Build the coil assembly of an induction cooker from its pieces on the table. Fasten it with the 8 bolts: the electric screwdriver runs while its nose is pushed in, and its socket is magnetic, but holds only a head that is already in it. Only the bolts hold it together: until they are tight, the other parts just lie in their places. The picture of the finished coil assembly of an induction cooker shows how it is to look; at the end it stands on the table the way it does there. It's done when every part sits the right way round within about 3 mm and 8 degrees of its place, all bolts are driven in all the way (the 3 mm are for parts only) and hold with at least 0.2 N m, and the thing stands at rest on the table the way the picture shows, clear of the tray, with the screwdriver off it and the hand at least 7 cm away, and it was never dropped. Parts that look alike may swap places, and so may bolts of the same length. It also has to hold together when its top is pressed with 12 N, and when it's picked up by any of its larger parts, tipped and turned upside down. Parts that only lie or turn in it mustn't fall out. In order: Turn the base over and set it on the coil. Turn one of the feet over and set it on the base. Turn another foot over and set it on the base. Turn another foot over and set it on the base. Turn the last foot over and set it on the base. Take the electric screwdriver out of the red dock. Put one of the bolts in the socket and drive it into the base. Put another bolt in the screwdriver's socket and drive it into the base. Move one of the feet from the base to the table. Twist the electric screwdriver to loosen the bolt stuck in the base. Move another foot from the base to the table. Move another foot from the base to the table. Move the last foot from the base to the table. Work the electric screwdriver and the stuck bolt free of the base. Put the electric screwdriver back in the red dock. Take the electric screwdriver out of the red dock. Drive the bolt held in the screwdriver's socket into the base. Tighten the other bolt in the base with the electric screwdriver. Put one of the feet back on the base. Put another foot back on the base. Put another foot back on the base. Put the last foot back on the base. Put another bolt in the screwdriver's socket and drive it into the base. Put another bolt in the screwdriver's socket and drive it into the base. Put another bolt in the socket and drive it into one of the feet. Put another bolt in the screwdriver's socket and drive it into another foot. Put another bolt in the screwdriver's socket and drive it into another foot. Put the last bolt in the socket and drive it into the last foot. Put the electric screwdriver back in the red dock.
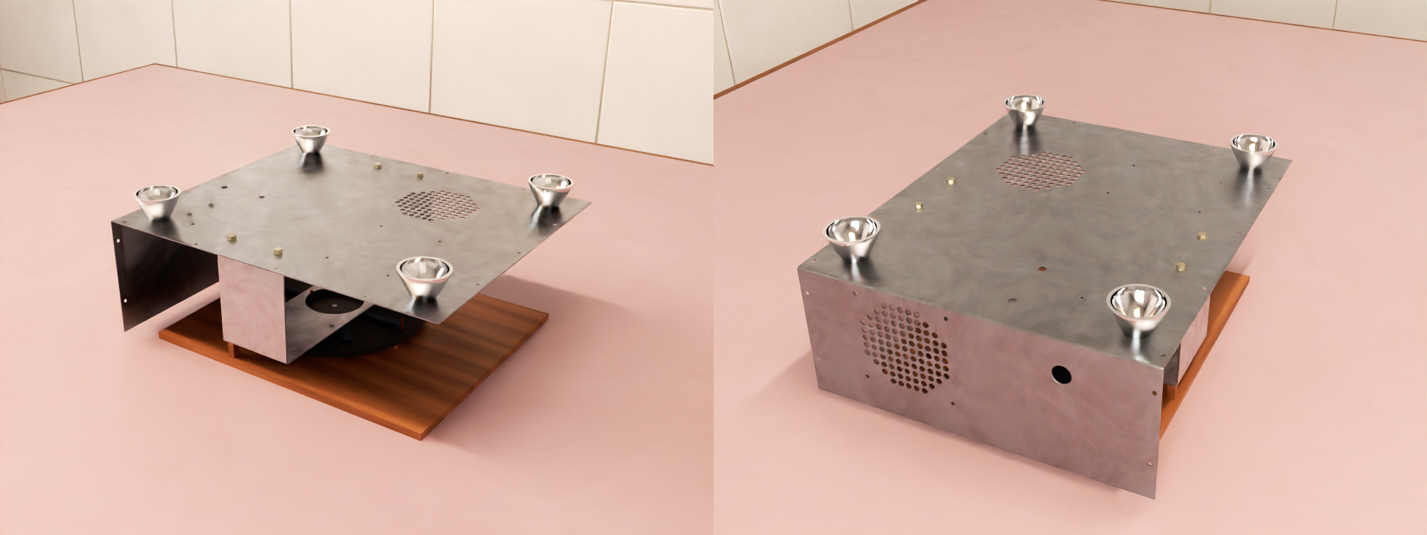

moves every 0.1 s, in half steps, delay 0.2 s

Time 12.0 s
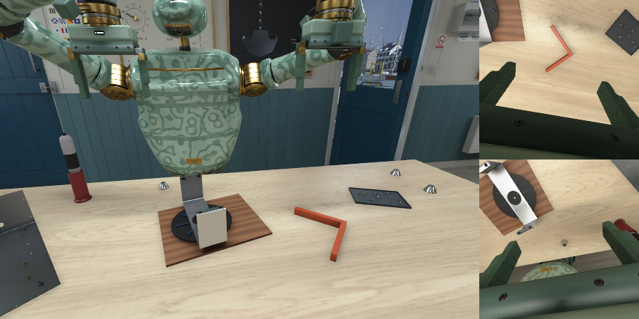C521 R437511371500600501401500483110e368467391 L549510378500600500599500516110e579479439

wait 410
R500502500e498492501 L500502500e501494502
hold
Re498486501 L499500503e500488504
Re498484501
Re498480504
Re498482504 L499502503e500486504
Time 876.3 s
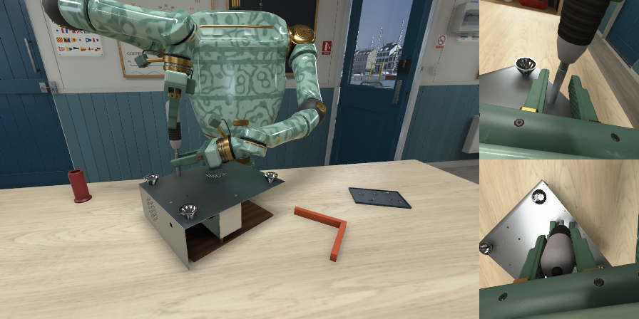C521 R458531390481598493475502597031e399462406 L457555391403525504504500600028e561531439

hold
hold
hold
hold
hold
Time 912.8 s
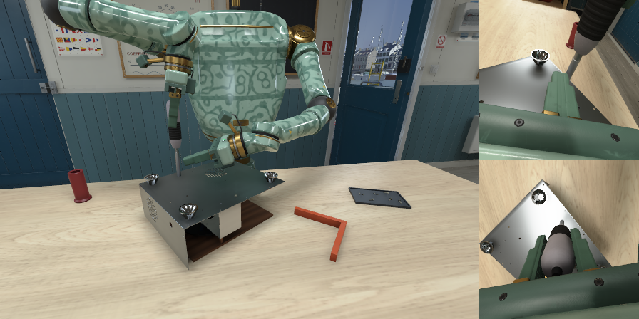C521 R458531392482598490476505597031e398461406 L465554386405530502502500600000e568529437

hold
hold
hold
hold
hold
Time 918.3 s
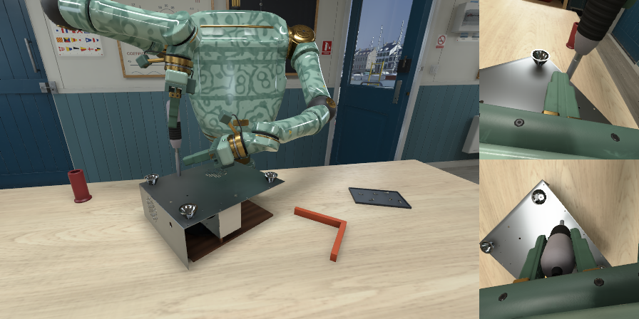C521 R458531392482598490476505597031e398461406 L465554386405530502502500600000e568529437

hold
hold
hold
hold
hold
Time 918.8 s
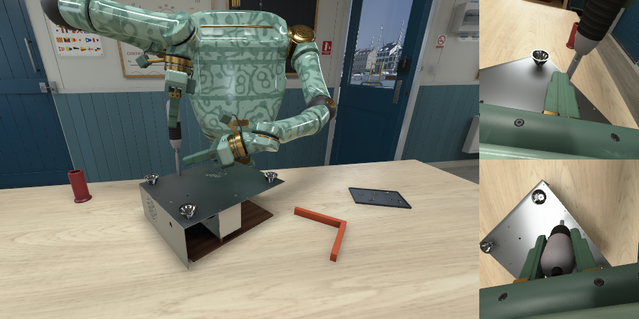C521 R458531392482598490476505597031e398461406 L465554386405530502502500600000e568529437

hold
hold
hold
hold
hold
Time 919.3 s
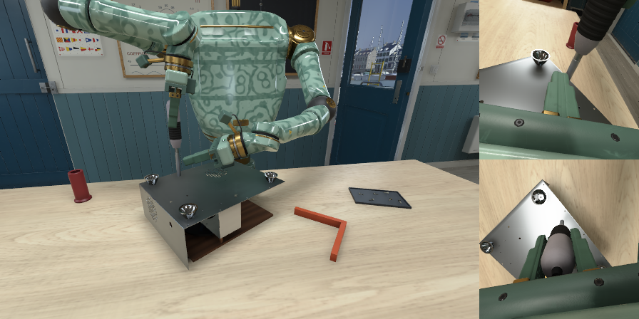C521 R458531392482598490476505597031e398461406 L465554386405530502502500600000e568529437

hold
hold
hold
hold
hold
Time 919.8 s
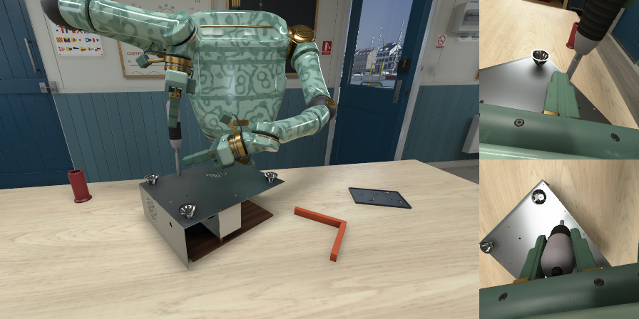C521 R458531392482598490476505597031e398461406 L465554386405530502502500600000e568529437

hold
hold
hold
hold
hold
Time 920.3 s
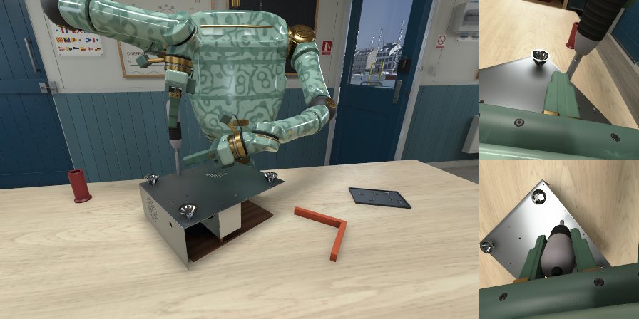C521 R458531392482598490476505597031e398461406 L465554386405530502502500600000e568529437

hold
hold
hold
hold
hold
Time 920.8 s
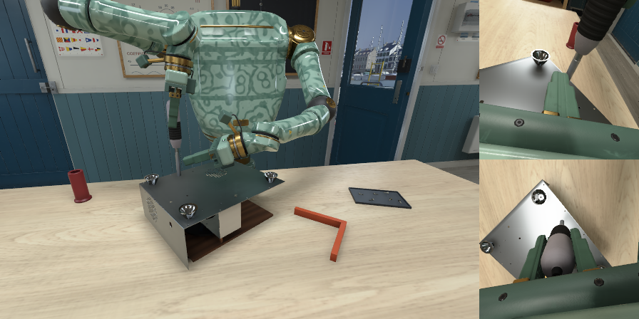C521 R458531392482598490476505597031e398461406 L465554386405530502502500600000e568529437

hold
hold
hold
hold
hold
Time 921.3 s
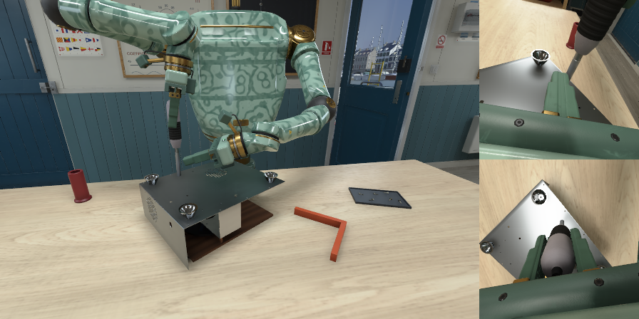C521 R458531392482598490476505597031e398461406 L465554386405530502502500600000e568529437

hold
hold
hold
L500500496499498498500
L500500488500496496500
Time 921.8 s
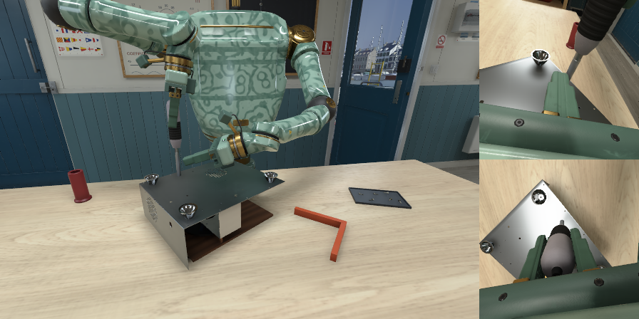C521 R458531392482598490476505597031e398461406 L465554386405530502502500600000e568529437

L500500477501494490500
L501502462502492485500
L501504448501488478500
L500510437501484474500
L500510437500484477500
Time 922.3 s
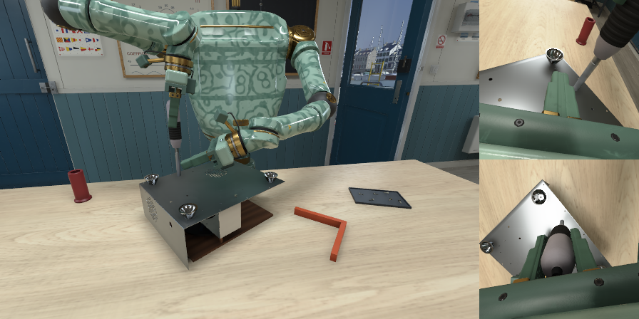C521 R458531392482598490476505597031e398461406 L465555378409541496495499600000e565523431

L500508446501484478500
L501514460500488481500
L501522474499492487500
L502526487
L500522496
